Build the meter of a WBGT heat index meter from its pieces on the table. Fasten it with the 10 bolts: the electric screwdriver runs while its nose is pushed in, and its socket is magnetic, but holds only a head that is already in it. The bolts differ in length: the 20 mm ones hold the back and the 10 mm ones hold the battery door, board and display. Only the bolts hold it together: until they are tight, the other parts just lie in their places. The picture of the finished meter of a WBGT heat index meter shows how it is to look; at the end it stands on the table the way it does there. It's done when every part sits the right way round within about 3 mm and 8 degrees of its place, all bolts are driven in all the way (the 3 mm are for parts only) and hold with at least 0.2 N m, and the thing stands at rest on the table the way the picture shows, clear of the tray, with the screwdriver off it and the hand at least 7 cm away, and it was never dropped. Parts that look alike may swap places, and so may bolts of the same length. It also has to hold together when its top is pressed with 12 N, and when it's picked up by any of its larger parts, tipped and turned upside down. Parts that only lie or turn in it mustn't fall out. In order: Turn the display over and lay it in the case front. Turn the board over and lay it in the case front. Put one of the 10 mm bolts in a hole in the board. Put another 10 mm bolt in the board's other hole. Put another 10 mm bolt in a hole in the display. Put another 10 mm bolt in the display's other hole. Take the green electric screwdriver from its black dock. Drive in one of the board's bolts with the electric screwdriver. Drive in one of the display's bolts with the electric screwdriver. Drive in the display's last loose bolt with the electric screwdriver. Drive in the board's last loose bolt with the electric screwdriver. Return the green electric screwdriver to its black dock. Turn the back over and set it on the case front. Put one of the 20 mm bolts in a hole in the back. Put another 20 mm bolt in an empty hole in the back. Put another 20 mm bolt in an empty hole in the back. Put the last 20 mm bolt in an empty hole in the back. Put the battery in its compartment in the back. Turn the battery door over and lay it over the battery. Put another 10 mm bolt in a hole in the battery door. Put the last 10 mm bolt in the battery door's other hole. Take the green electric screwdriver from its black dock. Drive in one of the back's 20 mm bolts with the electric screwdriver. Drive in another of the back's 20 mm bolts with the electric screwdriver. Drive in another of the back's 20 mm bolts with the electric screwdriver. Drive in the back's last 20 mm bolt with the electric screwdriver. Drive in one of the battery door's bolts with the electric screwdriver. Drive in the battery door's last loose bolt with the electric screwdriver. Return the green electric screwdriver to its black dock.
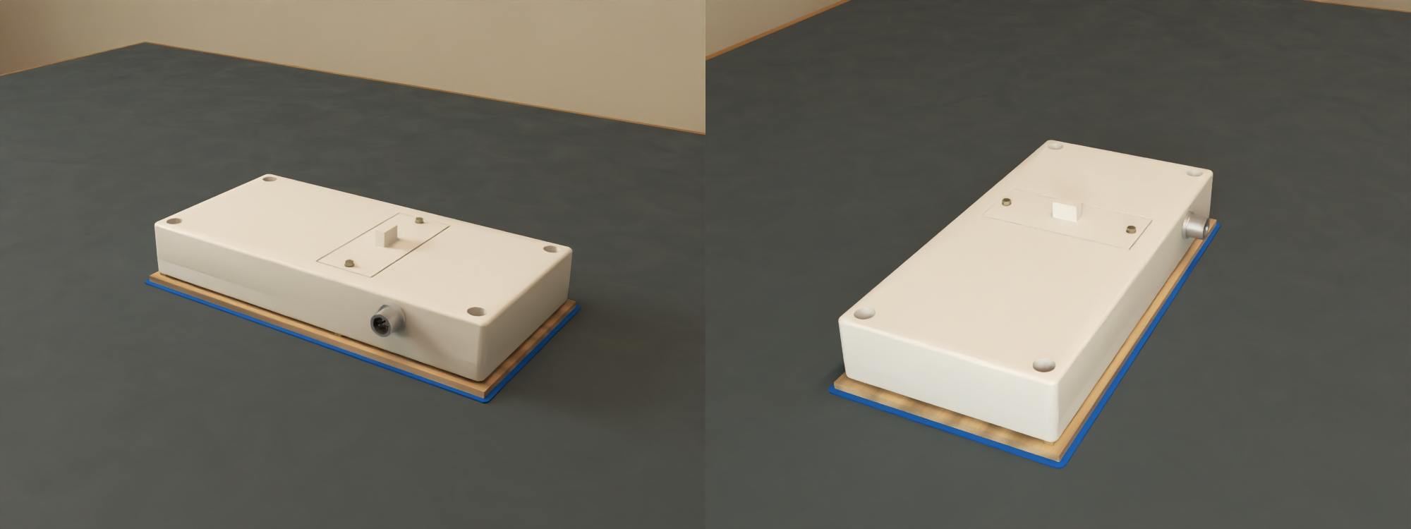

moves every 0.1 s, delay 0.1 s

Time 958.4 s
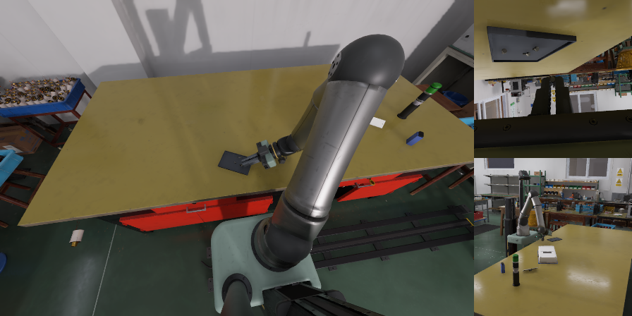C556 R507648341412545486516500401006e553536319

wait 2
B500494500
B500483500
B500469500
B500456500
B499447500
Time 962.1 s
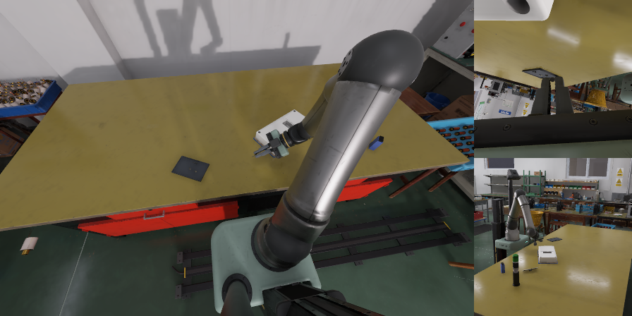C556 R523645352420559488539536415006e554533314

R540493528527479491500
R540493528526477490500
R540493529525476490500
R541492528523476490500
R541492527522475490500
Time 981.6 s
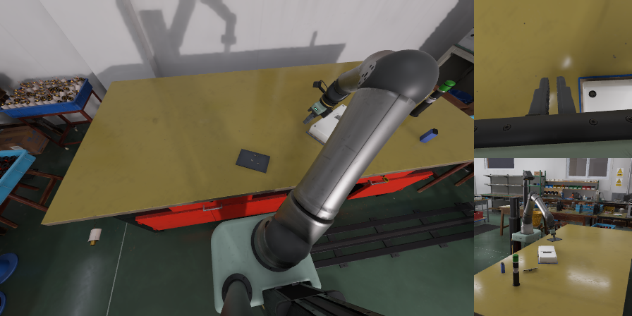C556 R584639396471595514582517555010e568540316

R472502484492529515500
R473502483491529516500
R472502483490528516500
R472501484489527516500
R472502484488527517500
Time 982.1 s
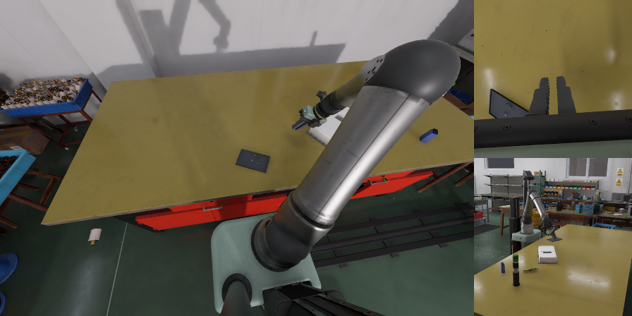C556 R567641386453586522587549494010e564534309

R472503483487527517500
R472502483486526517500
R472501483485524518500
R473501483484523519500
R473501483484523519500
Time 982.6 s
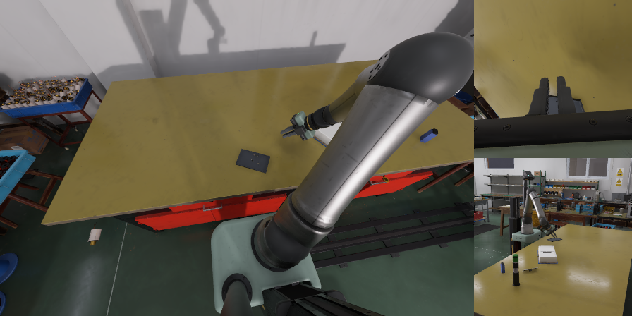C556 R553642378440576527556563447010e562531306

R472500482483522518500
R472500482482521519500
R472501482481520520500
R472502482480520520500
R472502483479519520500
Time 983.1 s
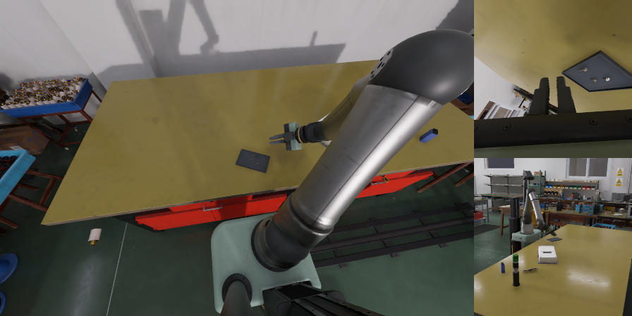C556 R538643367428561532504550413010e561530304

R474505485480516519500
R478513487483513516500
R483520490488509512500
R491523495494504506500
R498522498
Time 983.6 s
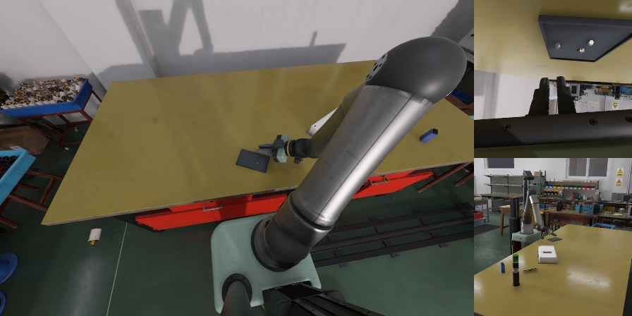C556 R524648360420548535467514407010e565535310

R500518500500500500500
R501512501
R501506501
hold
hold
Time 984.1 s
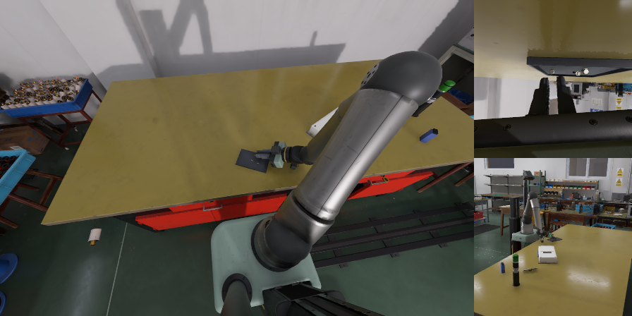C556 R524657359419547535466512407010e570541316

hold
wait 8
R500501500
R500502500
R500502500
R500502500
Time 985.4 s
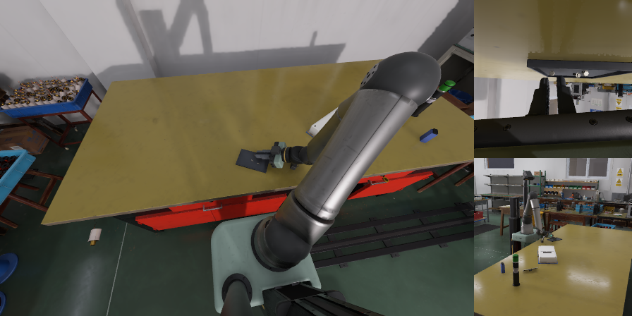C556 R524657359419547535466512407010e570541316

R500502500
R500502500
R500502500
R500502500
R500502500
